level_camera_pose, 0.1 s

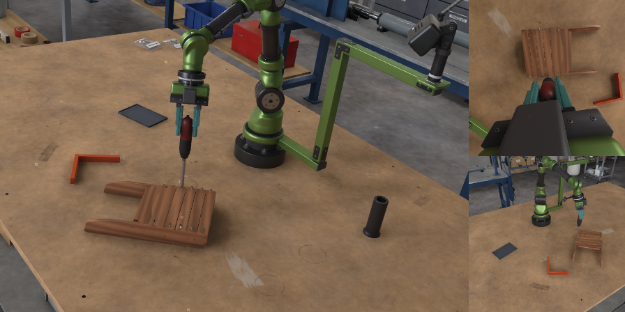R -43 701 1292, 0 96 -28, -100 -1 -2, 31. Camera 1696, 6 51 86, 99 -11 0
R489675573500596472400499498031

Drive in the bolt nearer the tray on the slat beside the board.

R489677573500596473400500498000
